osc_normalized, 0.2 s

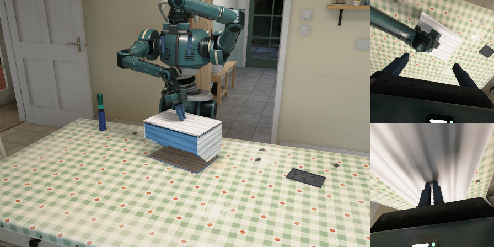R 482 147 209, 11 34 -93, -96 28 -1, 7. L 477 119 517, 0 0 -100, 0 100 0, 110. Base. Camera 1878 649 757, -88 -31 -36, -33 94 0

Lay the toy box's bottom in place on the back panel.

[0.001, 0.001, -0.011, 0.000, 0.000, 0.000, 1.00, 0.000, 0.000, 0.000, 0.000, 0.000, 0.000, -1.00, 0.000, 0.000, 0.000]
